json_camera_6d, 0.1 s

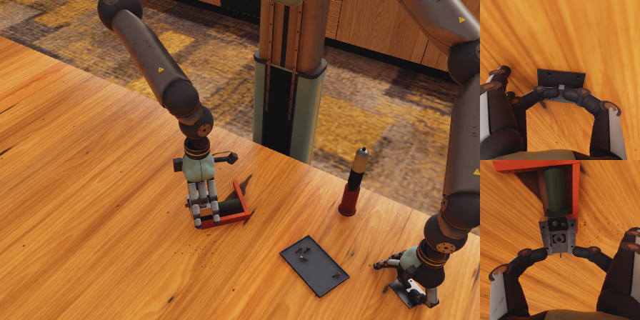R -104 91 1118, -4 75 66, 27 64 -72, 36, tips 0 -28 129, 23 100 132, 0 26 130, -23 102 129. L 389 300 1012, -2 69 72, 46 65 -61, 2, tips 0 12 129, 23 -82 143, 0 -7 130, -23 -84 142. Base. Camera 1679, 0 -73 -69
{"right": {"position": [-0.104, 0.091, 1.118], "rotation": [0.962, -0.153, 0.226, 0.271, 0.643, -0.716], "gripper": 0.036, "thumb": [0.000, -0.028, 0.129], "index": [0.023, 0.100, 0.132], "middle": [0.000, 0.026, 0.130], "ring": [-0.023, 0.102, 0.129]}, "left": {"position": [0.389, 0.300, 1.012], "rotation": [0.887, -0.321, 0.333, 0.462, 0.648, -0.606], "gripper": 0.002, "thumb": [0.000, 0.012, 0.129], "index": [0.023, -0.082, 0.143], "middle": [0.000, -0.007, 0.130], "ring": [-0.023, -0.084, 0.142]}, "base": [0.000, 0.000, 0.000]}

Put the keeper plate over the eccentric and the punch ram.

{"right": {"position": [-0.104, 0.091, 1.118], "rotation": [0.962, -0.153, 0.226, 0.271, 0.643, -0.716], "gripper": 0.037, "thumb": [0.000, -0.028, 0.129], "index": [0.023, 0.103, 0.128], "middle": [0.000, 0.026, 0.130], "ring": [-0.023, 0.102, 0.129]}, "left": {"position": [0.389, 0.301, 1.012], "rotation": [0.887, -0.319, 0.334, 0.461, 0.644, -0.610], "gripper": 0.000, "thumb": [0.000, 0.005, 0.124], "index": [0.023, -0.078, 0.145], "middle": [0.000, 0.006, 0.122], "ring": [-0.023, -0.078, 0.145]}, "base": [0.000, 0.000, 0.000]}
